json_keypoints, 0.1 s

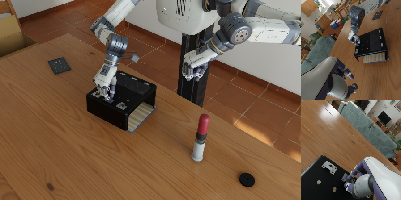R 589 34 907, -2 2 -100, 98 17 -1, 0, tips 16 37 124, 16 55 124, 6 45 63, -10 43 56, -22 42 51. L 440 330 1072, 0 0 -100, -64 77 0, 4, tips 16 -33 124, 16 -61 125, 6 -43 74, -10 -40 66, -22 -40 59. Base. Camera 1076 709 1611, -55 -50 -66, -67 74 0
{"right": {"points": [591.6, 30.7, 1026.6, 579.6, 31.8, 906.8, 599.3, 35.3, 906.5], "thumb": [16.5, 36.8, 123.8], "index": [16.3, 55.2, 124.2], "middle": [6.4, 44.6, 62.9], "ring": [-9.8, 42.7, 55.7], "little": [-21.7, 41.6, 50.8]}, "left": {"points": [439.4, 329.4, 1191.8, 431.9, 338.9, 1071.8, 447.3, 320.3, 1071.8], "thumb": [15.5, -33.0, 124.0], "index": [15.7, -61.0, 125.2], "middle": [6.5, -43.3, 74.1], "ring": [-10.0, -40.0, 66.1], "little": [-21.5, -39.6, 59.1]}, "base": [0.0, 0.0, 0.000]}

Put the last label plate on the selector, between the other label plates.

{"right": {"points": [593.5, 32.6, 1025.6, 581.4, 33.6, 905.8, 601.1, 37.1, 905.5], "thumb": [16.2, 44.4, 121.0], "index": [17.1, 47.4, 121.5], "middle": [6.3, 44.7, 62.9], "ring": [-9.9, 42.9, 55.3], "little": [-21.3, 41.6, 50.9]}, "left": {"points": [440.0, 328.9, 1191.8, 432.2, 338.8, 1071.8, 448.1, 319.7, 1071.8], "thumb": [15.5, -33.5, 123.8], "index": [15.6, -61.1, 125.2], "middle": [6.4, -43.1, 74.1], "ring": [-10.0, -40.0, 66.2], "little": [-21.4, -39.6, 58.6]}, "base": [0.0, -0.1, 0.000]}
